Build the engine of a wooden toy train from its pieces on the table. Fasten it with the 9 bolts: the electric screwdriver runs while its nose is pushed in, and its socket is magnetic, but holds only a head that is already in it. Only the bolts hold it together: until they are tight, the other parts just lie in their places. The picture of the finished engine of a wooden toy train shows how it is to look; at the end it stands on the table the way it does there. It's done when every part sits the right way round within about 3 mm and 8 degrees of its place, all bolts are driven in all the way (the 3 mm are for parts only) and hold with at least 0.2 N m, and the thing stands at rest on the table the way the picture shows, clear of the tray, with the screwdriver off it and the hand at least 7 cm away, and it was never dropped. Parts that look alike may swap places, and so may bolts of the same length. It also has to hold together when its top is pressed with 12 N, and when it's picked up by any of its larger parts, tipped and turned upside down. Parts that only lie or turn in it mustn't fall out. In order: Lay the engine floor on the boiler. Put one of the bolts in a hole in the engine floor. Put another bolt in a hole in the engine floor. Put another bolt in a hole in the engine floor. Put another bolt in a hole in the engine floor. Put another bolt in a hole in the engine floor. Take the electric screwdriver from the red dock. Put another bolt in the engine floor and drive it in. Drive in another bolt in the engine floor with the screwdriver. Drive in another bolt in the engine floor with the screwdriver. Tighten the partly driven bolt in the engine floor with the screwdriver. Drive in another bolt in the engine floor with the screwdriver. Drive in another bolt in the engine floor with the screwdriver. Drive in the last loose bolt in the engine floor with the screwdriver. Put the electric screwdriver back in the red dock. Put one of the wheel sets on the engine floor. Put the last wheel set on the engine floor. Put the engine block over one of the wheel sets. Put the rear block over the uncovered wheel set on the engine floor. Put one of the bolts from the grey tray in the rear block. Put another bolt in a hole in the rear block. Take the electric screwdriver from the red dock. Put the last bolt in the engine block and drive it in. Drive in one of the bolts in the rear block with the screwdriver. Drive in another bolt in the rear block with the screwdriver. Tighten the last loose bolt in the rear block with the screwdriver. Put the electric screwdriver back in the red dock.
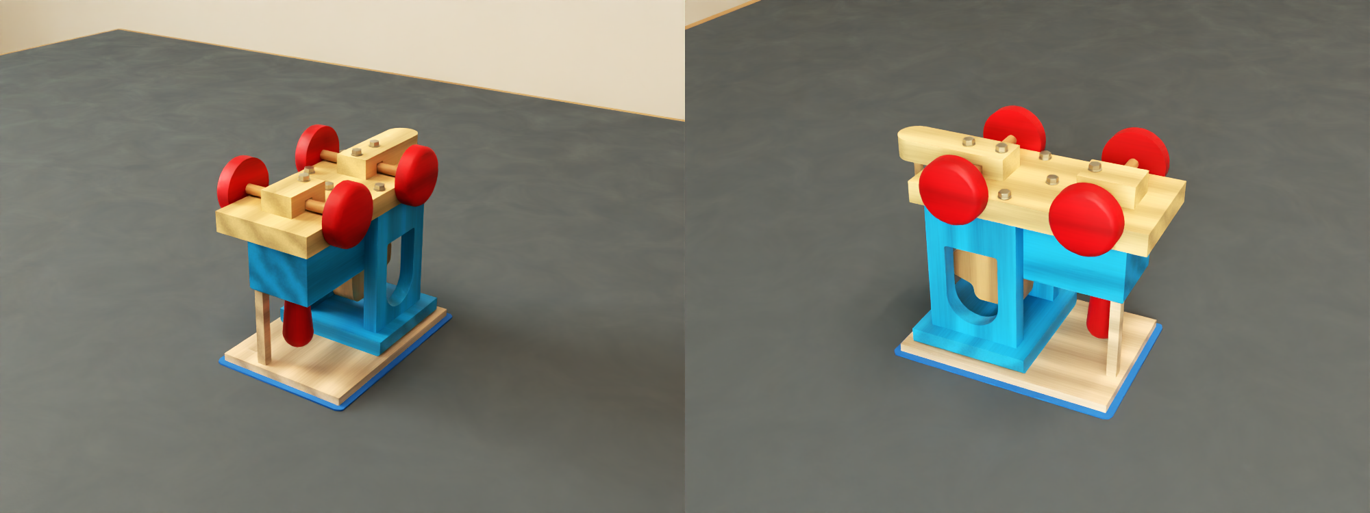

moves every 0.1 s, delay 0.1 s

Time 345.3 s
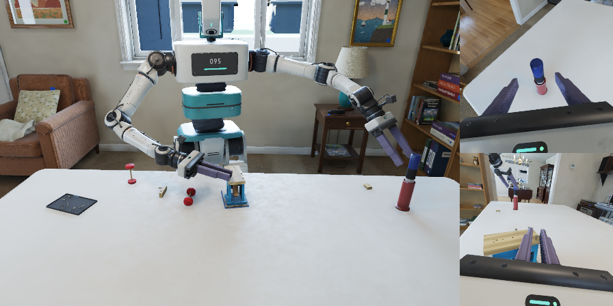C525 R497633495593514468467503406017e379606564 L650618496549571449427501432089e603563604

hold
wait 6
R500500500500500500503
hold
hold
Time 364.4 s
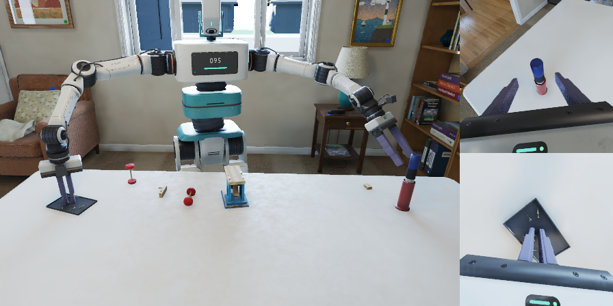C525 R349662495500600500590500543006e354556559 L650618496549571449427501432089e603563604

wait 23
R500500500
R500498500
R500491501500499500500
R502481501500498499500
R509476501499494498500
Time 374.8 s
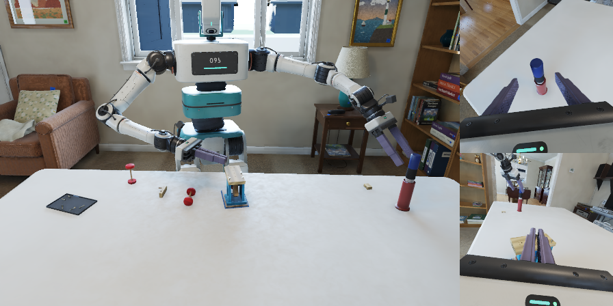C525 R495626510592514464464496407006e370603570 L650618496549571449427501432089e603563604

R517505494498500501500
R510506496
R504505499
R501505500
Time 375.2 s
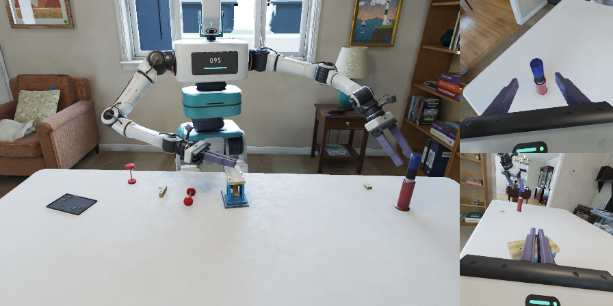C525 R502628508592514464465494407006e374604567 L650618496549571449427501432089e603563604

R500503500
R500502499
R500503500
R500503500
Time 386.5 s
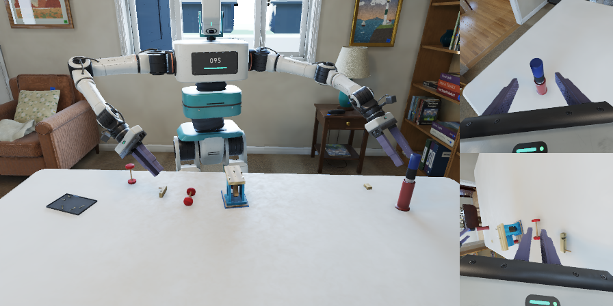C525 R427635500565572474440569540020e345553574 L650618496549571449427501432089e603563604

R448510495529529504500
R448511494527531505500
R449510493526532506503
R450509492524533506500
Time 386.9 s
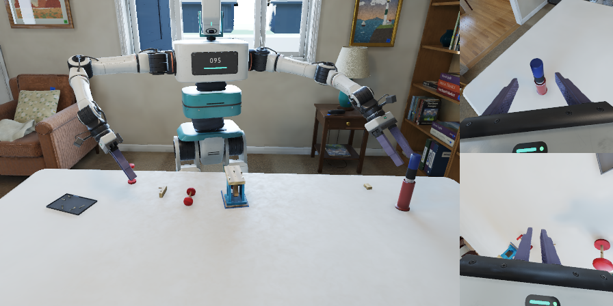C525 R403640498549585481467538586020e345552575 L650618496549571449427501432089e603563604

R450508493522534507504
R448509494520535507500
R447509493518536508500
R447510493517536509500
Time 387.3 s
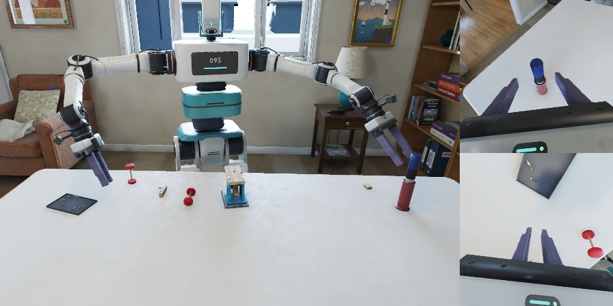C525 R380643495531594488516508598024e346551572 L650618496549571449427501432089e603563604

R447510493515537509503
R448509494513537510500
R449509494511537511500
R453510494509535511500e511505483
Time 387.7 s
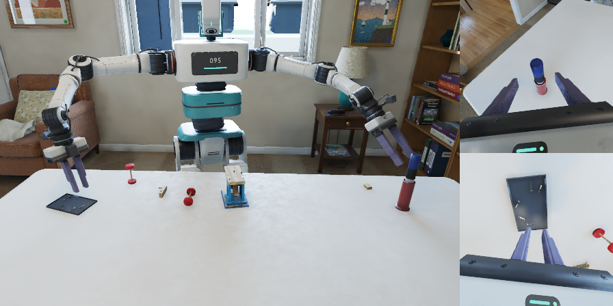C525 R360647493514599495560495580027e349551567 L650618496549571449427501432089e603563604

R460514496506529510500
R472518497504520507500
R483519497502511505504
R492517498500504503500
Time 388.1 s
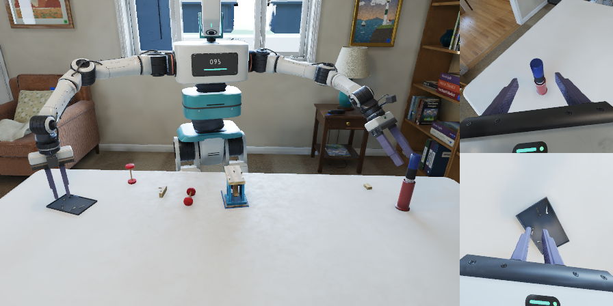C525 R344654491501600501587499549027e355555558 L650618496549571449427501432089e603564604

R498512499
R500505500500500500497
hold
R500500500
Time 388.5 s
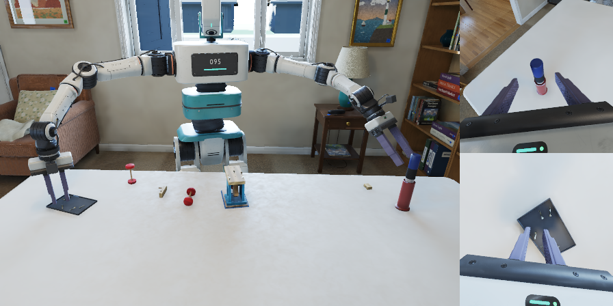C525 R344657491500600501587500549030e356556557 L650618496549571449427501432089e603564604

hold
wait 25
R500500500500500500497
R500502500500500500507
R500503500500500500490
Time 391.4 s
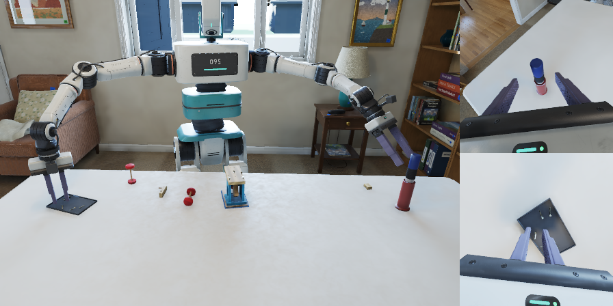C525 R344658491500600501587500549028e356557557 L650618496549571449427501432089e603564604

R500504499
R500505499500500500488
R500506499
R499506500
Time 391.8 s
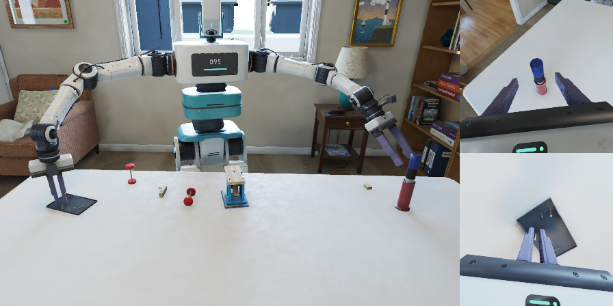C525 R344660491500600501587499549013e357558556 L650618496549571449427501432089e603564604

R499506500
R500505500
R500504500
R500503500
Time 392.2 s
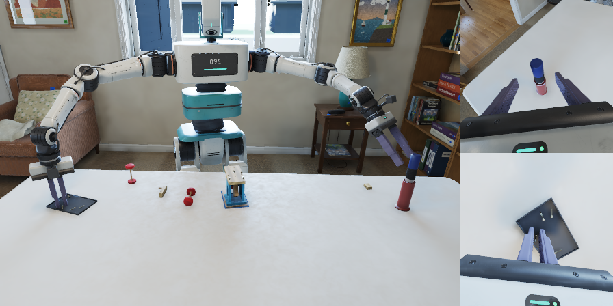C525 R343662491500600501587499549013e358559555 L650618496549571449427501432089e603564604

hold
hold
hold
hold
R500501500500500500487
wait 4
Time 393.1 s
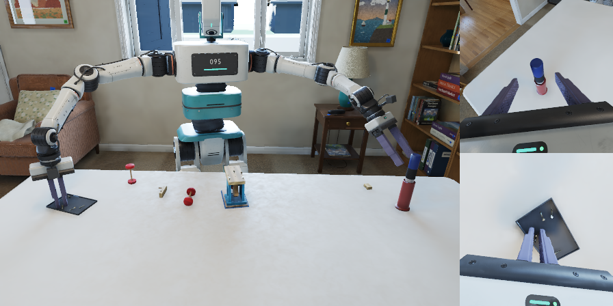C525 R343662491500600501587500549007e358559555 L650618496549571449427501432089e603564604

hold
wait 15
R500499500
R500496500
R501488501499499500500
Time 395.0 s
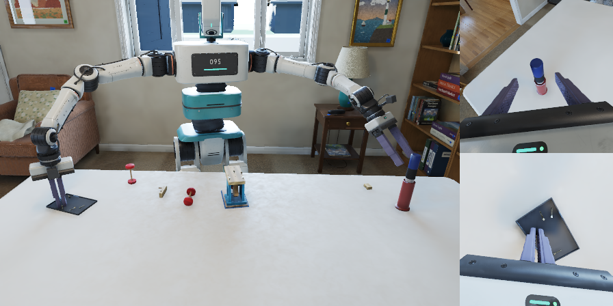C525 R343662491500600501587500549006e358559555 L650618496549571449427501432089e603564604

R503479502499498499500
R512475502499491497500
R524476501497482494500
R536482502494474492500
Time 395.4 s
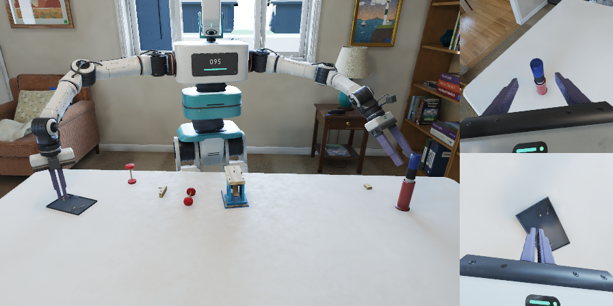C525 R349652491504600498579498561006e352554561 L650618496549571449427501432089e603564604

R545488502492467490500
R551491501490463489500
R554491501488463490500
R554490502485464491500e493498512
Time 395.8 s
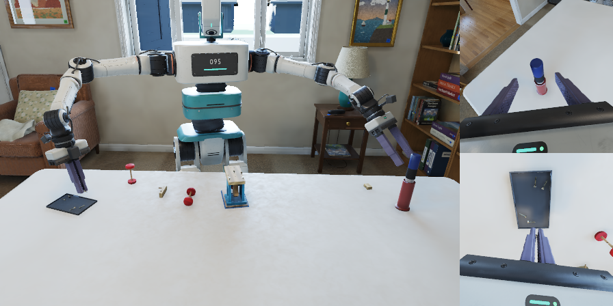C525 R370647492522597490537501593006e348554568 L650618496549571449427501432089e603564604

R554490502483464491500
R553490501481465492500
R551490502480466493500
R551489502479466494500
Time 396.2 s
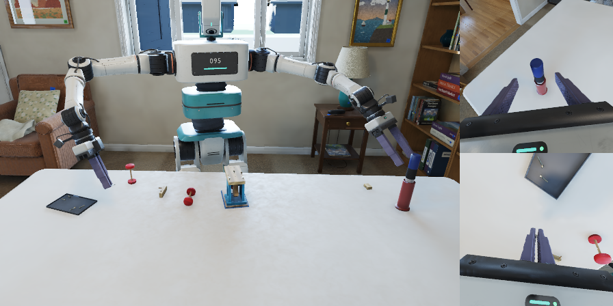C525 R394643493541589481486527595006e346554572 L650618496549571449427501432089e603563604

R551490502477467495500
R552490502475468496500
R551489502473470496500
R550488502471471497500
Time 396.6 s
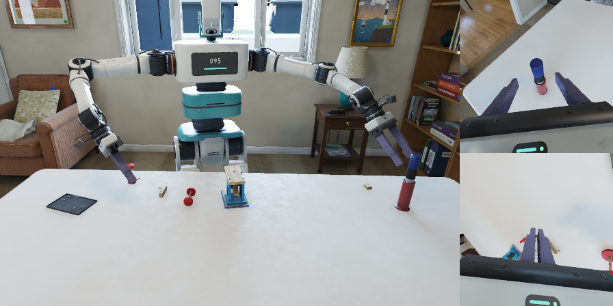C525 R417638493557577474448559562006e346555572 L650618496549571449427501432089e603563604

R550489502470472498500
R552490502469474498500
R553490502468475499500
R551489503467477500500
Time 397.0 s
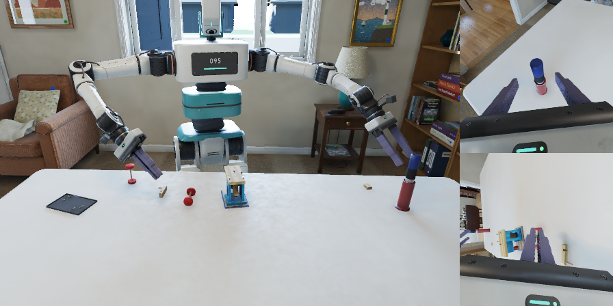C525 R440633494571562467436577505006e348558569 L650618496549571449427501432089e603563604

R551488503465478500500
R551488502464480501500
R550489502463482501500
R550488502462484502500
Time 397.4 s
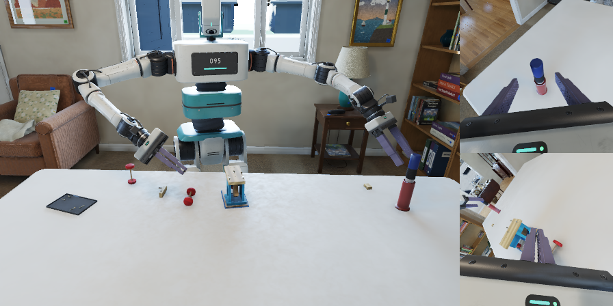C525 R462628496582543463443562447006e353569564 L650618496549571449427501432089e603563604

R549488502462486502500
R549488502462488502500
R546491502463490502500
R537496503469493502500
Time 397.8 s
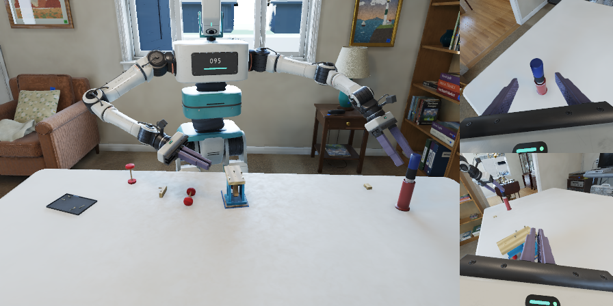C525 R484623497589523460456519412006e363590564 L650618496549571449427501432089e603563604

R526502504477496501500
R515506502486498501500
R506508501
R501506500499500500500
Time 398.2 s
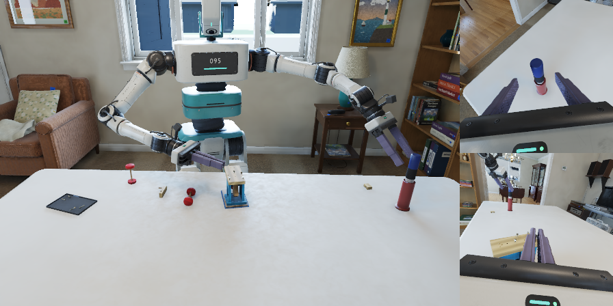C525 R491625498590515459459498409006e371604570 L650618496549571449427501432089e603563604

hold
R500500500
hold
hold
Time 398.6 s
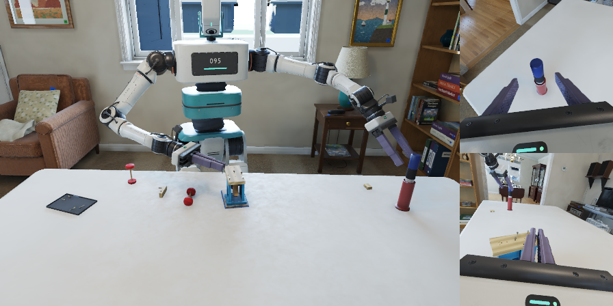C525 R491626498590515459459498409006e371604570 L650618496549571449427501432089e603563604

hold
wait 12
R504501504
R508501508501500499500
R511502510502500499500
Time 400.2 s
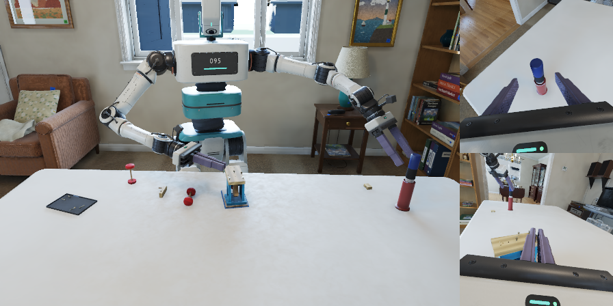C525 R493626500590514459459499409006e372605570 L650618496549571449427501432089e603563604

R512505512503500499500
R508506509
R503506504
R501505501
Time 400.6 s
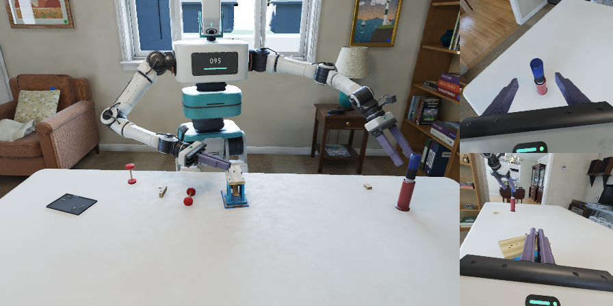C525 R496628503590514459458501409006e373606570 L650618496549571449427501432089e603563604

R500504500
R500503499
R500502500
R500503500
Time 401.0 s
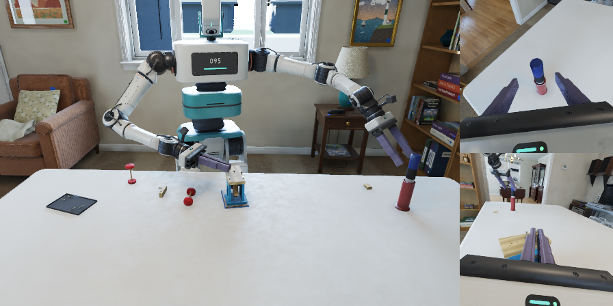C525 R496630503590514459459501409006e374607571 L650618496549571449427501432089e603563604

hold
R500502500
R500502500
R500502500
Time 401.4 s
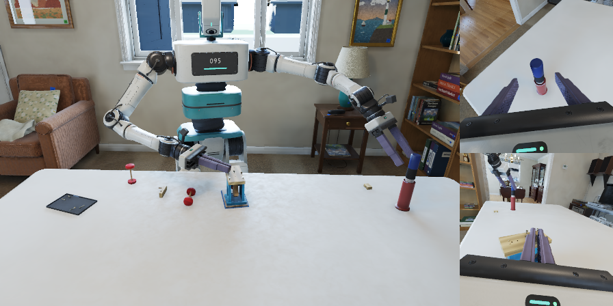C525 R496630503590514459459501409006e374608572 L650618496549571449427501432089e603563604

R500503500
hold
hold
hold
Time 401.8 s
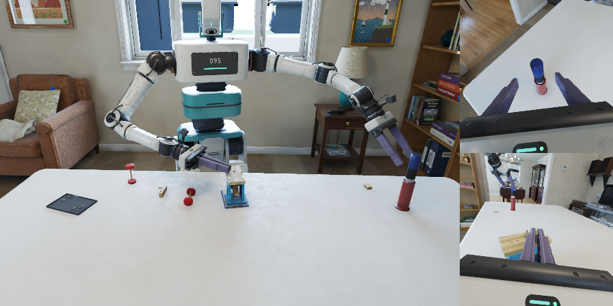C525 R496630503590514459459501409006e375609573 L650618496549571449427501432089e603563604

hold
hold
R500502500
R500500500
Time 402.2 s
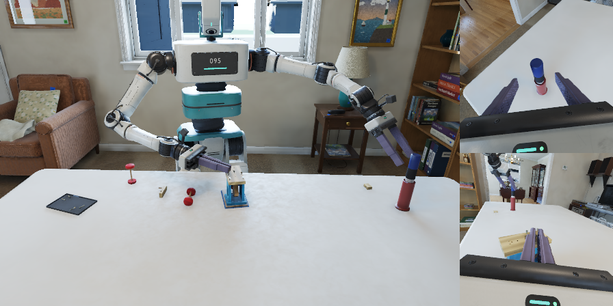C525 R496630503590514459459501409006e375609573 L650618496549571449427501432089e603563604

R500499501
R500498501
R500499500
R500501500
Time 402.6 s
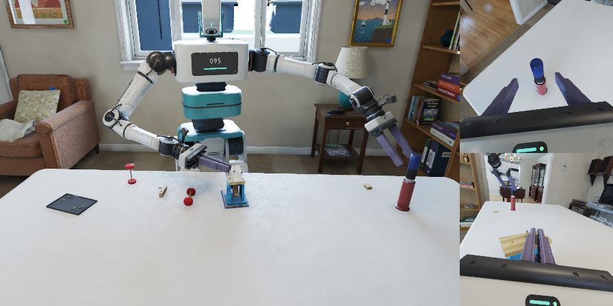C525 R496630503590515459459501409006e374607572 L650618496549571449427501432089e603563604

R500503501
R500503500
R500503500
hold
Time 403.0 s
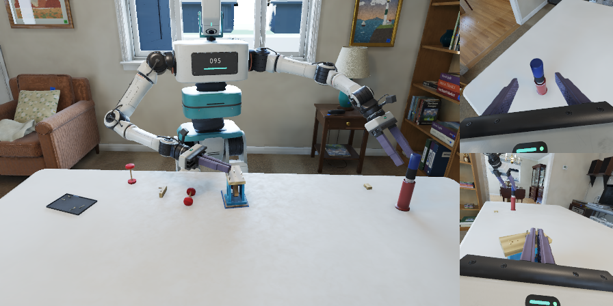C525 R496630503590514459459501409006e375609573 L650618496549571449427501432089e603563604

hold
hold
hold
R500502500
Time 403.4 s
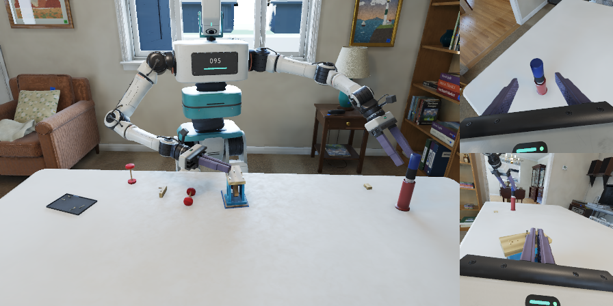C525 R496630503590514459459501409006e375609573 L650618496549571449427501432089e603563604

R500500500
R500498500
R499498500
R498498499
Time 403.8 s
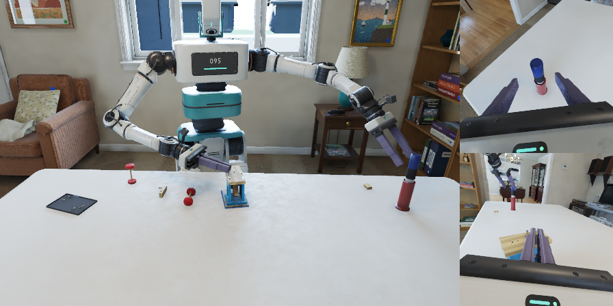C525 R496630503590515459459501409006e374607572 L650618496549571449427501432089e603563604

R499501499
R500503500
R500503500
R500502500
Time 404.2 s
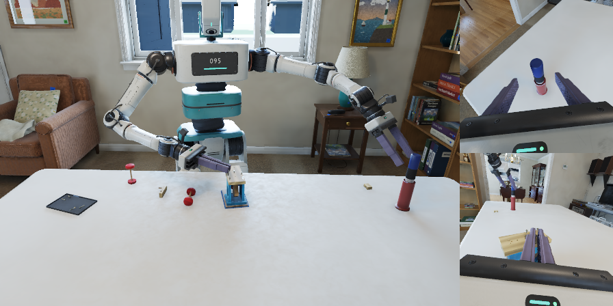C525 R496631503590514459459501409006e374608573 L650618496549571449427501432089e603563604

hold
hold
hold
hold
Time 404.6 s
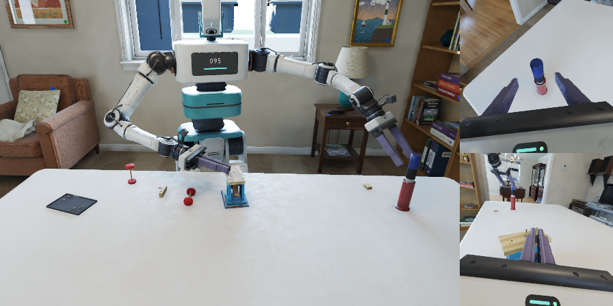C525 R496631503590515459459501409006e374608573 L650618496549571449427501432089e603563604

R500501500500500500507
R500503500
R500505500500500500514
R500503500500500500506
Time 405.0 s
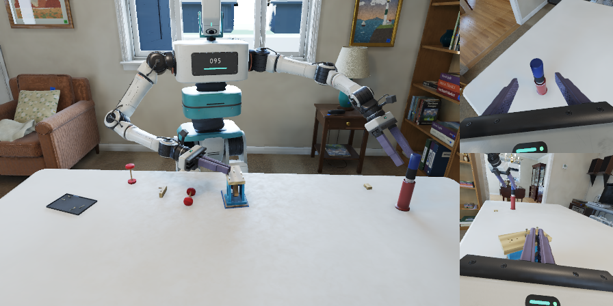C525 R496632503590515459459501409006e375609574 L650618496549571449427501432089e603563604

hold
hold
R500501500500500500497
hold
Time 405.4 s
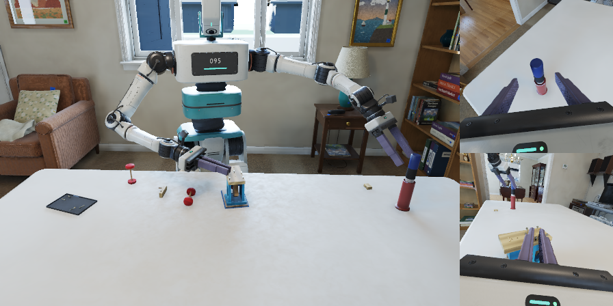C525 R496632503590515459459501409012e375610574 L650618496549571449427501432089e603563604

hold
R500500500500500500497
hold
hold
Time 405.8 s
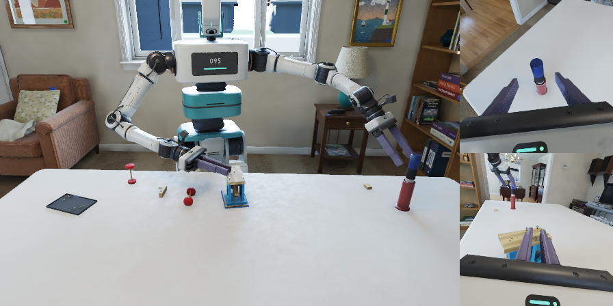C525 R496632503590515459459501409017e375610574 L650618496549571449427501432089e603563604

hold
R500500500500500500507
hold
hold
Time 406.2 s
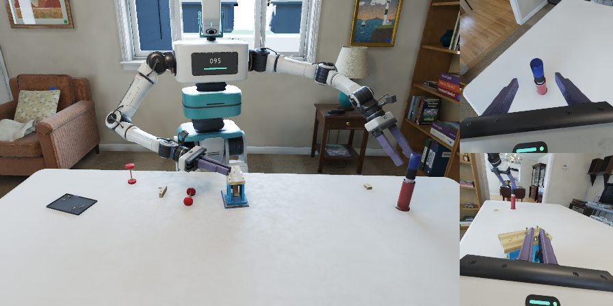C525 R496632503590515459459501409014e375610574 L650618496549571449427501432089e603563604

hold
hold
hold
hold
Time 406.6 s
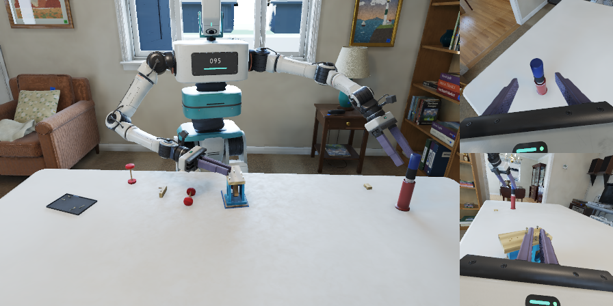C525 R496632503590515459459501409014e375610574 L650618496549571449427501432089e603563604

R500500500500500500503
hold
hold
hold
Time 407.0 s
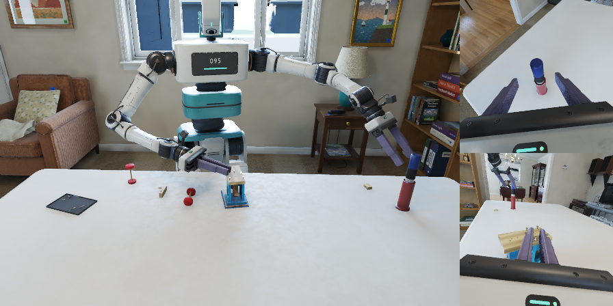C525 R496632503590515459459501409017e375610574 L650618496549571449427501432089e603563604

R500500500500500500497
hold
hold
hold
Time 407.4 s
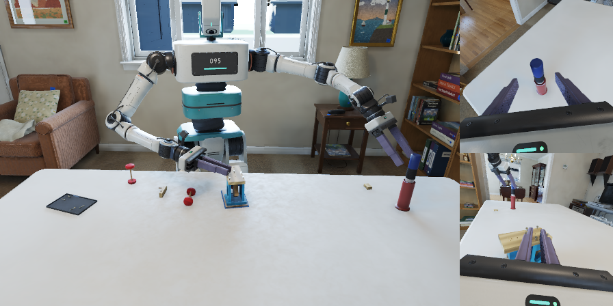C525 R496632503590515459459501409014e375610574 L650618496549571449427501432089e603563604

hold
hold
hold
hold
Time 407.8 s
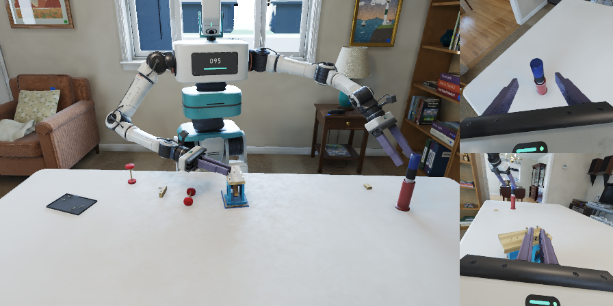C525 R496632503590515459459501409014e375610574 L650618496549571449427501432089e603563604

R500500500500500500503
hold
hold
R500500500500500500497
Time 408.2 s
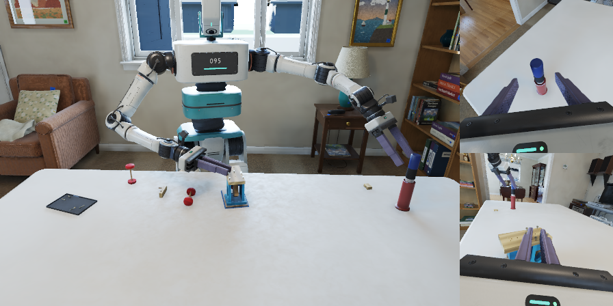C525 R496632503590515459459501409017e375610574 L650618496549571449427501432089e603563604

hold
hold
hold
hold
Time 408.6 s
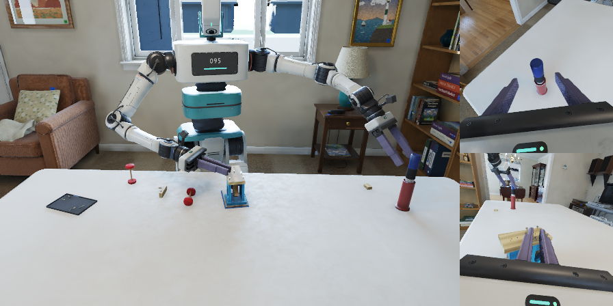C525 R496632503590515459459501409015e375610574 L650618496549571449427501432089e603563604

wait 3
R500500500500500500503
hold
hold
R500500500500500500497
hold
hold
R500500500500500500507
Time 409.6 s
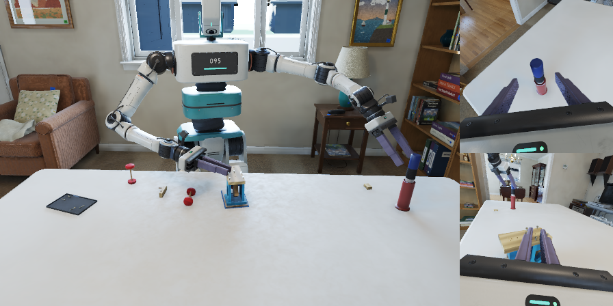C525 R496632503590515459459501409017e375610574 L650618496549571449427501432089e603563604

hold
hold
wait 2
R500500500500500500503
R500500500500500500503
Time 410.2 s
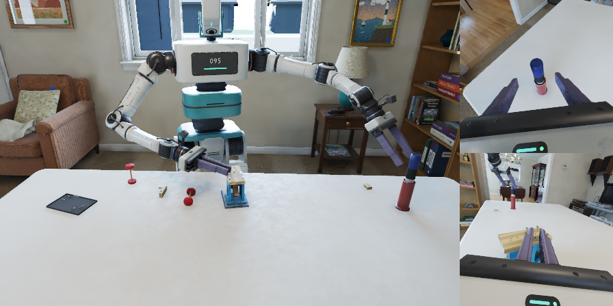C525 R496632503590515459459501409017e375610574 L650618496549571449427501432089e603563604

R500500500500500500497
hold
hold
R500500500500500500507
R500500500500500500507
